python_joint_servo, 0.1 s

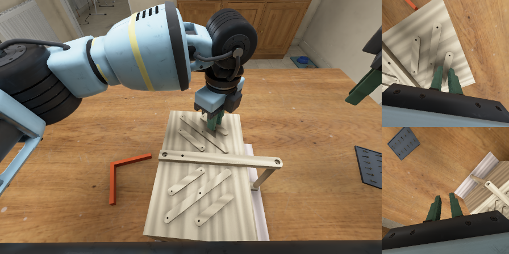R joints 134 63 -79 108 104 -110 4, 453 -336 292, 0 0 -100, -71 71 0, 21. L joints 122 2 -84 85 -88 96 128, 474 -64 181, 0 0 -100, 71 -70 0, 15. Torso joints 367. Base. Camera 204 0 502, 62 0 -78, -1 -100 0
right.servo_j([2.337, 1.092, -1.372, 1.893, 1.823, -1.919, 0.074])
right.gripper.move(0.021)
left.servo_j([2.128, 0.039, -1.459, 1.475, -1.543, 1.681, 2.230])
left.gripper.move(0.015)
torso.move(0.367)
base.move(0.000, 0.000, 0.000)

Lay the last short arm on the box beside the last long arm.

right.servo_j([2.337, 1.092, -1.373, 1.894, 1.822, -1.919, 0.075])
left.servo_j([2.126, 0.039, -1.461, 1.476, -1.544, 1.680, 2.221])
left.gripper.move(0.000)
